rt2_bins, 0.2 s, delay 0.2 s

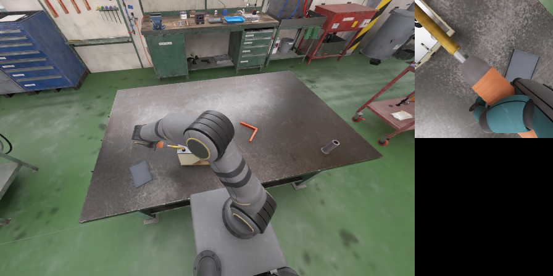R 477 321 967, 88 -8 -47, -42 33 -85, 0, tips 30 55 86, 16 30 60, 5 29 59. Base. Camera 12 145 1543, 58 -12 -80, -20 -98 0

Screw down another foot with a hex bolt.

0 139 139 121 127 128 127 255 128 128 128 128 128 128 128 128 128 128 128 128
